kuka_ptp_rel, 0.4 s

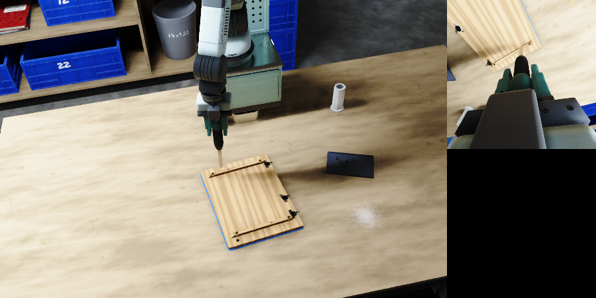R joints 3 21 -16 131 13 28 -17, 335 -136 217, 1 0 -100, -23 -97 0, 36. Camera 1352 -247 1173, -70 9 -71, 18 98 -6

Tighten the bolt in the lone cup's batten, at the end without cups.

PTP_REL {A1 5.68, A2 3.16, A3 1.71, A4 0.46, A5 2.65, A6 -3.74, A7 -5.07}
GRIP(0.0)
